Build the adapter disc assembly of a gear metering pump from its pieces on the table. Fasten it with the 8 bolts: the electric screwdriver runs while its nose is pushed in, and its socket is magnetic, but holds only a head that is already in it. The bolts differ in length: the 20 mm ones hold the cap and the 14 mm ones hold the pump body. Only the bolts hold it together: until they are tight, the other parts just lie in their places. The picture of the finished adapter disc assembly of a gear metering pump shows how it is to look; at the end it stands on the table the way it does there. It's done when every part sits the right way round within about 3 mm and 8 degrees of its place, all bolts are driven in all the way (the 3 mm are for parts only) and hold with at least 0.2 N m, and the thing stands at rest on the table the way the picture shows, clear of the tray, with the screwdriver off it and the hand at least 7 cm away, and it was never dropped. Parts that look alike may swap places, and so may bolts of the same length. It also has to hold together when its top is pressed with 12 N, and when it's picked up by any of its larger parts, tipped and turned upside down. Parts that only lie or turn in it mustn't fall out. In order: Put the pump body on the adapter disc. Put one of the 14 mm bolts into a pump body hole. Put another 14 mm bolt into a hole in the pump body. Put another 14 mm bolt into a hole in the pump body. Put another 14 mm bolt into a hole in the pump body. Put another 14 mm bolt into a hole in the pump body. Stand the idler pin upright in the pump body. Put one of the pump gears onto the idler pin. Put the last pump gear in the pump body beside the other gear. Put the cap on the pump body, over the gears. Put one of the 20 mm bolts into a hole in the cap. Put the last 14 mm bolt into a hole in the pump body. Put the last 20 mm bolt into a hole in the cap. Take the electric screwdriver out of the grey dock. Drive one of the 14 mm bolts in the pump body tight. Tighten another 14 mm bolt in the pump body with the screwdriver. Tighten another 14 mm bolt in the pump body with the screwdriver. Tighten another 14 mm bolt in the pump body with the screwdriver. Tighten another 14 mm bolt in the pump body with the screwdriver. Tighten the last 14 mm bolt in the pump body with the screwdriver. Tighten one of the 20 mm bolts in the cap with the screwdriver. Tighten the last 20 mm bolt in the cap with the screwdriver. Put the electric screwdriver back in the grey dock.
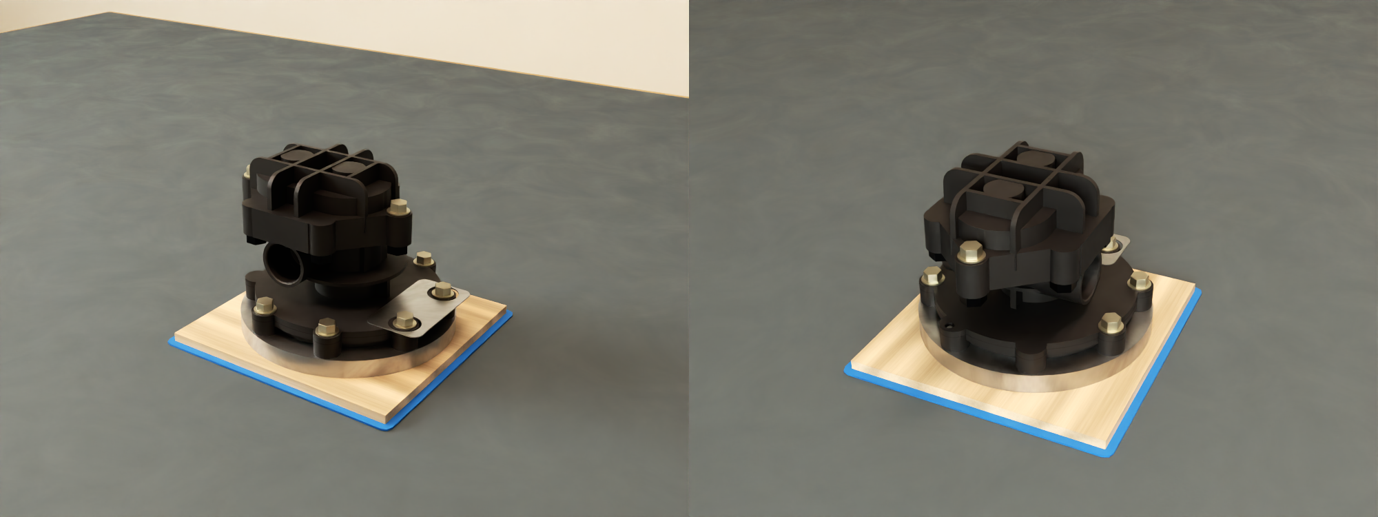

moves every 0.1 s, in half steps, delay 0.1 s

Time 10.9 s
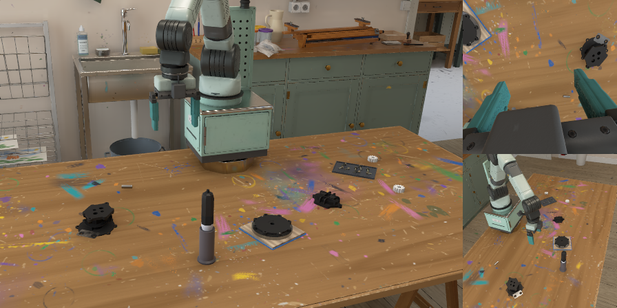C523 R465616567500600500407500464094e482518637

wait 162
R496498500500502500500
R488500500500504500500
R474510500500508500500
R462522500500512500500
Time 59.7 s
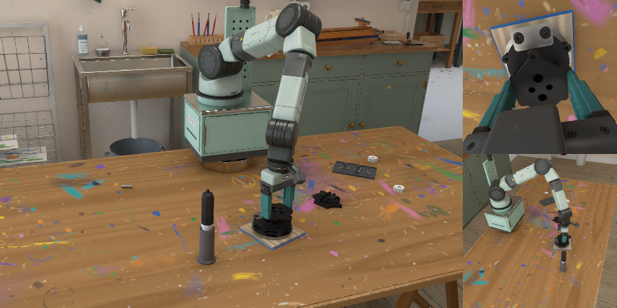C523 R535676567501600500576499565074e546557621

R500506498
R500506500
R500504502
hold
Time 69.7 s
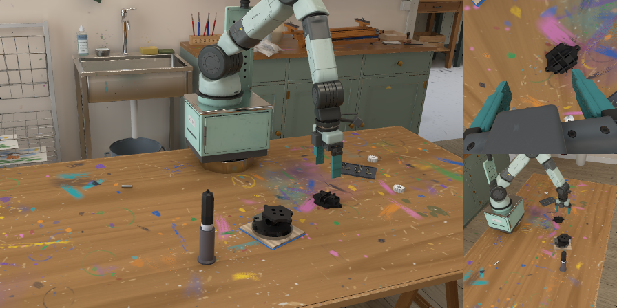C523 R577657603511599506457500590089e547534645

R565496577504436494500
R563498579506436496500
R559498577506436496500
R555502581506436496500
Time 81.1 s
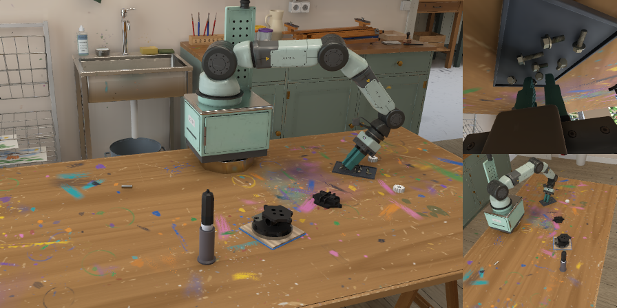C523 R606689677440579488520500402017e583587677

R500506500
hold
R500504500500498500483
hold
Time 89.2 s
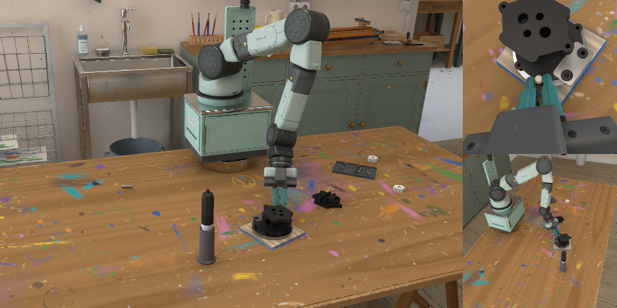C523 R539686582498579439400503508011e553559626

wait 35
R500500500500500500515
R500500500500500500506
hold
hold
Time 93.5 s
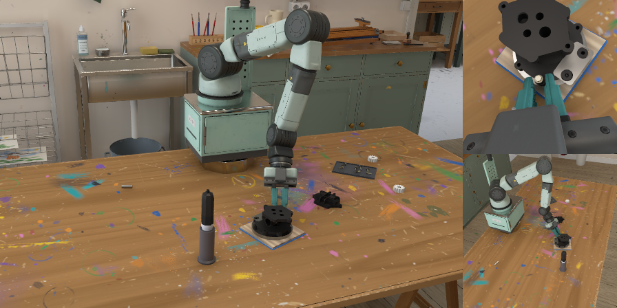C523 R539685582498579439400503508017e553559627

R502488510
R504480518500498500500
R512472528504492500500
R526468538510486500500
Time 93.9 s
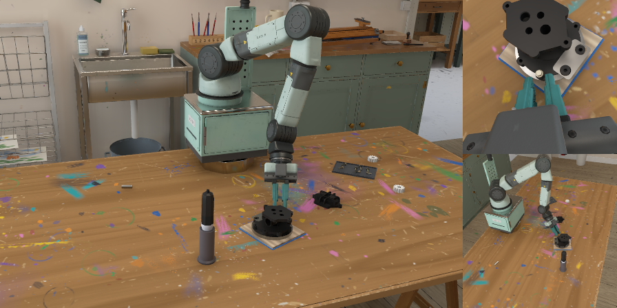C523 R540681586500580440400503505017e552554630

R542468548518478500503
R557472559526468500500
R569476565530460502503
R575482573534454506500
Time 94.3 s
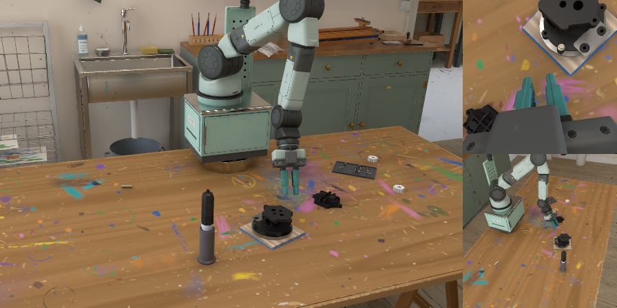C523 R552675599511589456401504483022e547542636

R577486577534450510500
R579488583534448514500
R575492585534450516504
R569494585532452518500
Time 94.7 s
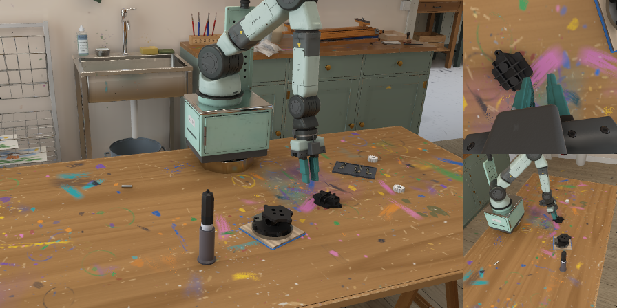C523 R568672616513598484414503449026e546536641

R565494587530450522500
R561496589528450524500
R559498591524452526504
R557500591522452530500
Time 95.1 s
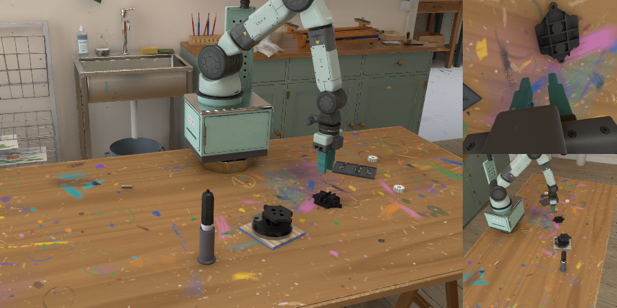C523 R581671635496600505438502422030e553539648

R553502591520452532500
R549504590516452532500
R545508592512450532500
R541510588510452532500
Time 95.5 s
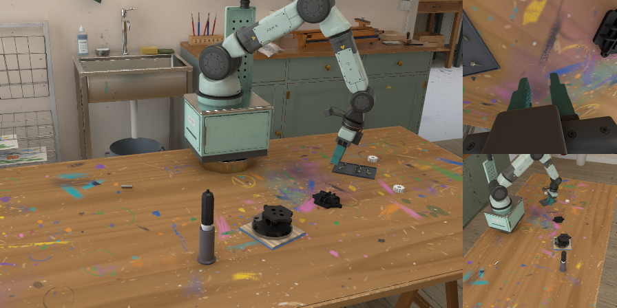C523 R593672658466593510475501403030e565549658

R541510592508452534500
R539512588502454534500
R535516586500454534500
R531522576498458532500
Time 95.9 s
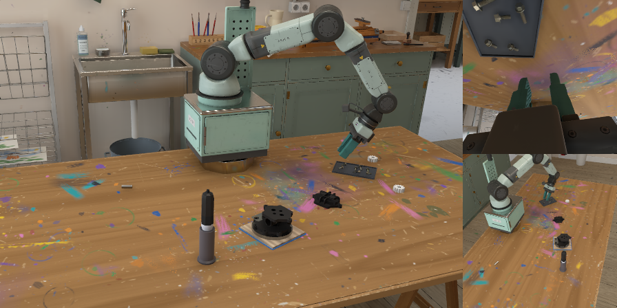C523 R601675674444583497505500400030e578567673

R525528566496464526500
R520528550496472518500
R514524534496480512500
R508518516498490508500
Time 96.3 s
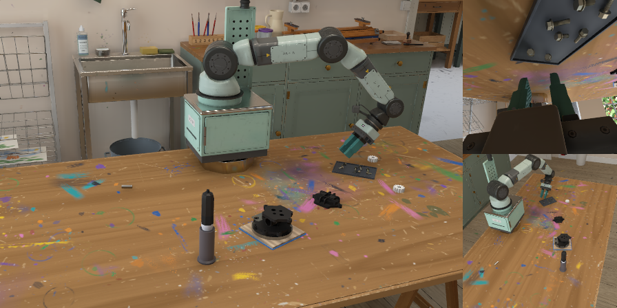C523 R605680686434573481527500404030e582584686

R502512506
R500506500
hold
hold
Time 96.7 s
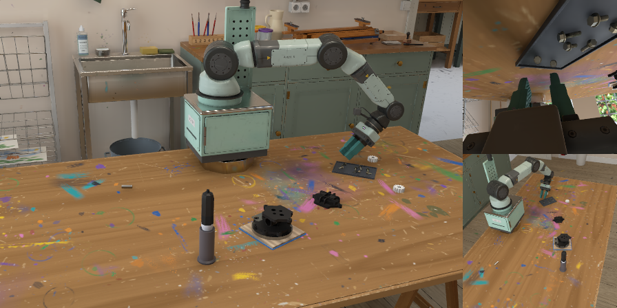C523 R605682687434572481528500404030e583587687

hold
R500500500
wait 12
R500500500500500500495
R500504500
R498508498500498500488
R498514498
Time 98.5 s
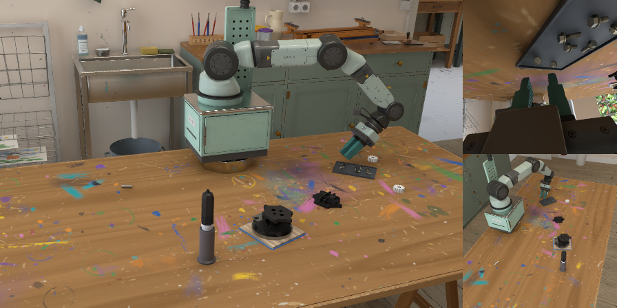C523 R605682686434572480529500404018e583588687

R500520498
R502522498
R502520498
R500516500
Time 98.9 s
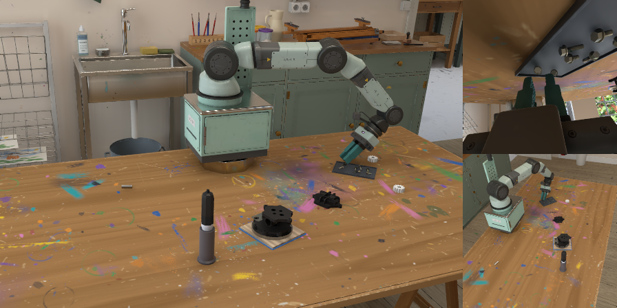C523 R606687686434572480529500404018e583592687

R500512500500500500503
R500510500
R500508500500500500496
hold
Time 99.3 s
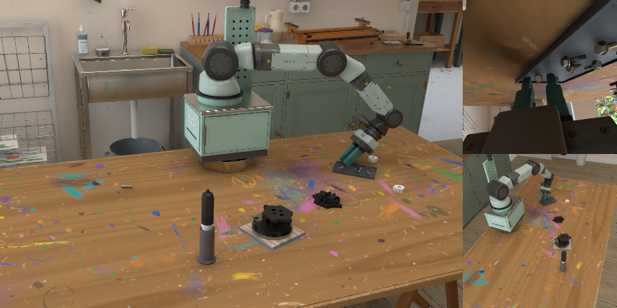C523 R605689686433572480529500404021e583594687

hold
R500500502500500500483
hold
hold
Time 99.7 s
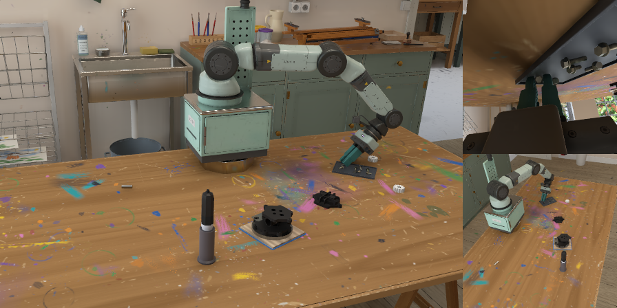C523 R606689686434572480529500404011e583594687

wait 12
R500496500
R500488498
R498476494500500498500
R494464486500500496500
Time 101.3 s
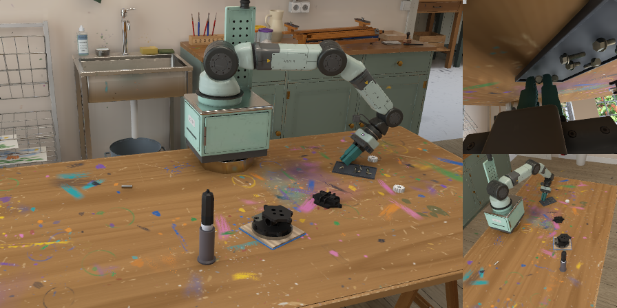C523 R605685685434573480529500404011e583591687

R490454474502502492500
R486446460504504490500
R481446442504506486500
R475448428504506482500
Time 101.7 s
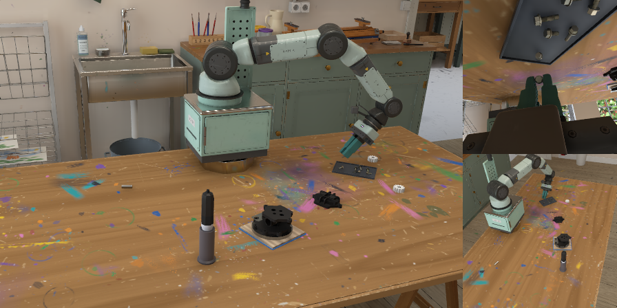C523 R601674675441579484526500403011e580573680

R469452418506506478500
R467458416506506478500
R463464410506508476500
R459470414504508478500
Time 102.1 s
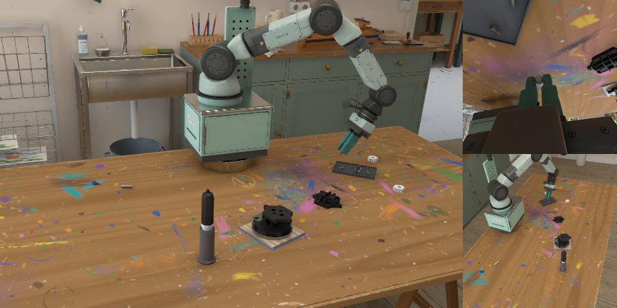C523 R594666656455589491521500402011e570553667

R455472410504506476500
R455474410504506476500
R453478410504508476500
R451482414504508476500
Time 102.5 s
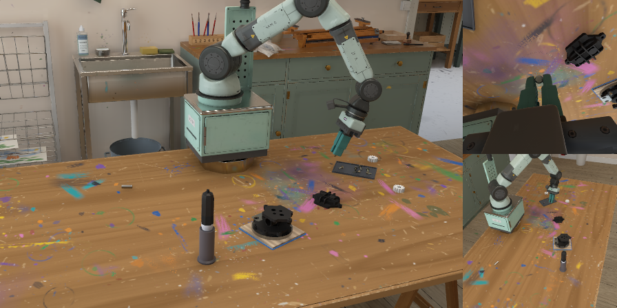C523 R584661636471596496516500401011e557539654

R445486413504506476500
R443490415502506476500
R439492415502508476500
R437494419502508476500
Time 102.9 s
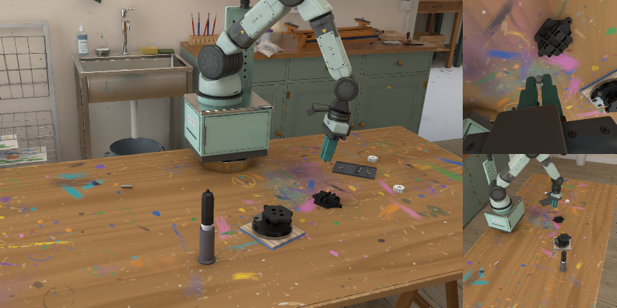C523 R573659620487599499511500401011e541532642

R433496421502508476500
R435502427502506476500
R433504423500506474500
R431506423500508474500
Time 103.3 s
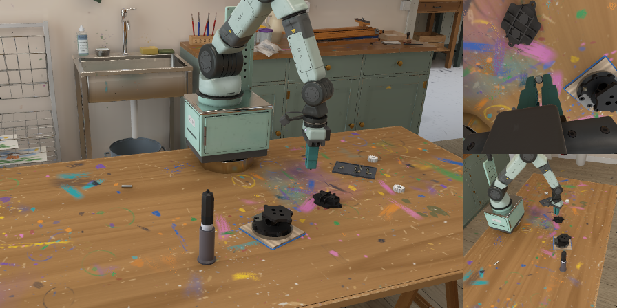C523 R556659601508600500506499400011e522530629

R429510425502508474500
R427516427502508476500
R427518431500508476500
R425518435498508474500
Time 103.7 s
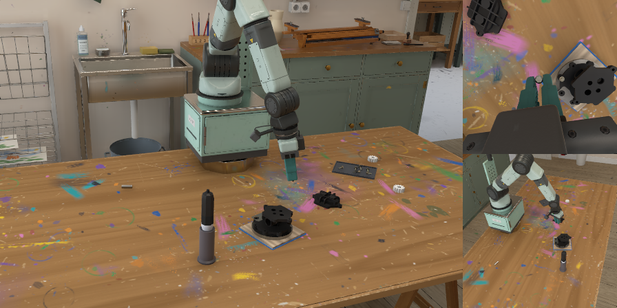C523 R543662588524597500500500400011e496535615

R425522435498508474500
R427526437500506476500
R429532443500506476500
R430540449498506478500
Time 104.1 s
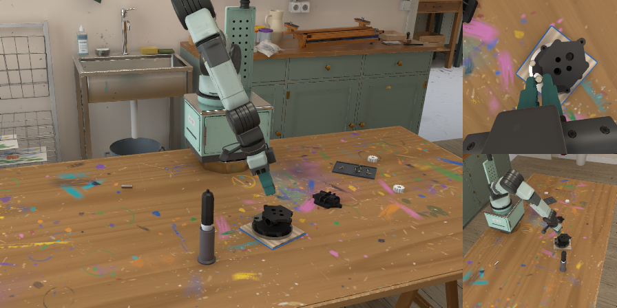C523 R527667574542591499496500400011e466549609

R444546457498506482500
R460548468498506484500
R480542480498504490500
R496534488498502494500
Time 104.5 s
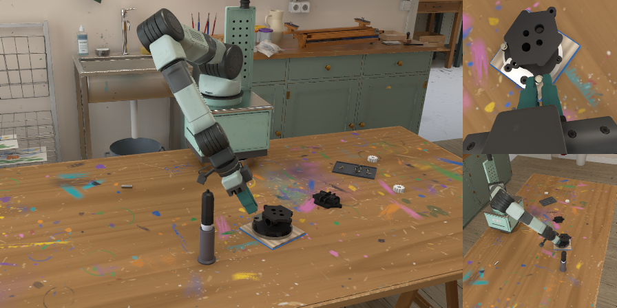C523 R518677567552585496492500400011e450566608

R504524492
R506516498
R504508500
hold
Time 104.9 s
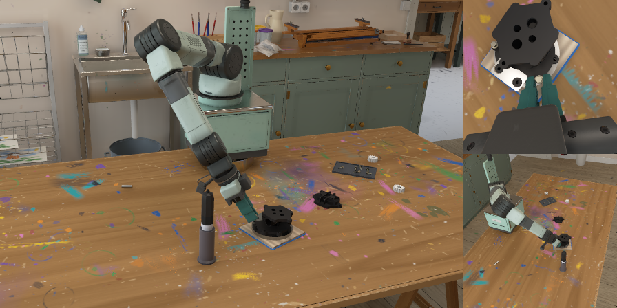C523 R519681566553585495492500400011e450569606

hold
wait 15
R502504500
R502506500
R502508502
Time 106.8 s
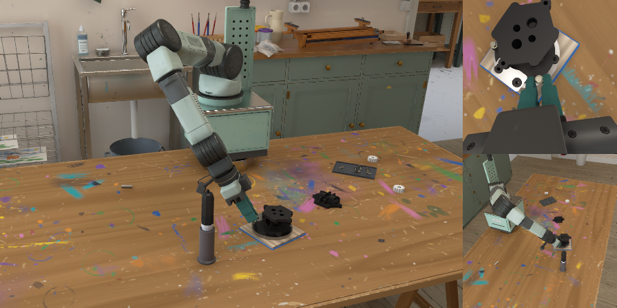C523 R519681566553585495492500400011e450570606

R500508502
R500508500
R500506498
R500506500
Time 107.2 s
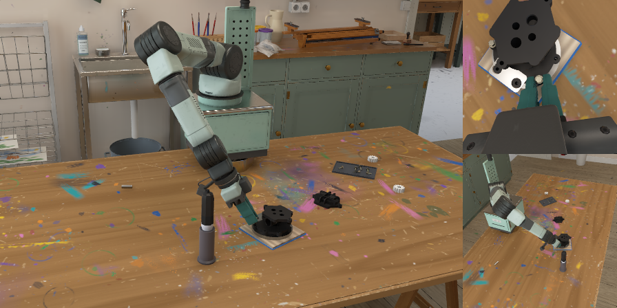C523 R519683566553585495492500400011e450571605

R500506502
R500506500
R500500500
hold
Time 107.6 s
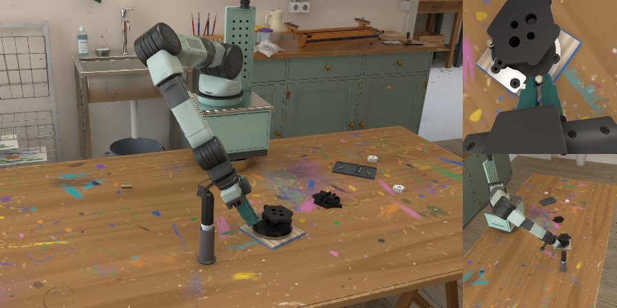C523 R519684566553585495492500400011e450572605

hold
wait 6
R500498500
hold
R500500500
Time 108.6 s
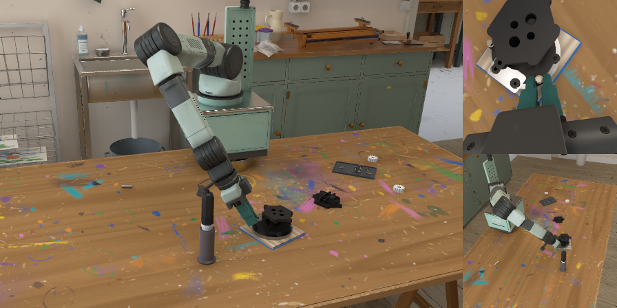C523 R519683566553585495492500400011e450571605

R502504500
hold
R500502500
R498504500
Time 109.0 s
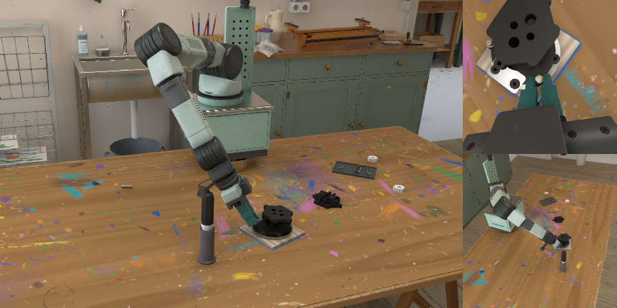C523 R519684566553585495491499400011e450572605

hold
hold
R500504502
R500506502
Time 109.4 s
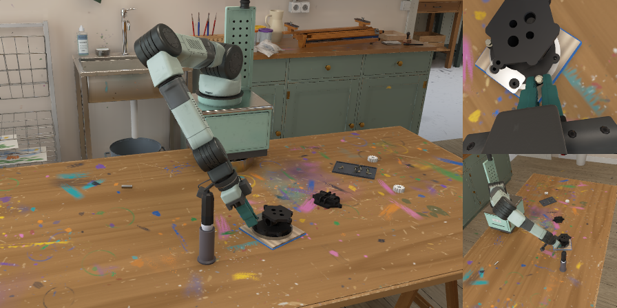C523 R519684566553585495491499400011e450572605

R500506502
hold
R500502502
hold
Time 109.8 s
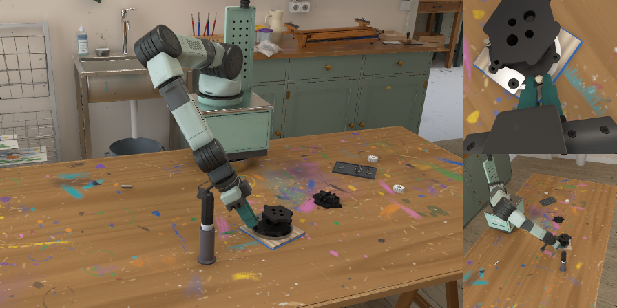C523 R519685566553585495491499400011e450573605

hold
hold
hold
hold
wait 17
